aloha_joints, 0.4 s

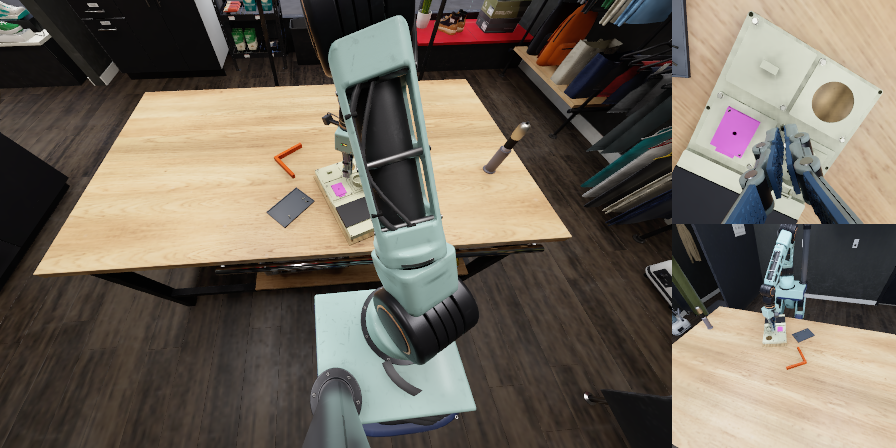R joints -24 38 -26 102 22 45 104, 527 38 848, 0 -1 -100, 89 -45 0, 5. Torso joints 308. Base. Camera -14 129 1428, 50 -5 -87, -9 -100 0
[-0.426, 0.656, -0.457, 1.779, 0.379, 0.793, 1.821, 0.04, 0.308, 0.000, 0.000, 0.000]

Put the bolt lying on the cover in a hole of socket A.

[-0.422, 0.667, -0.451, 1.780, 0.385, 0.780, 1.816, 0.00, 0.308, 0.000, 0.000, 0.000]
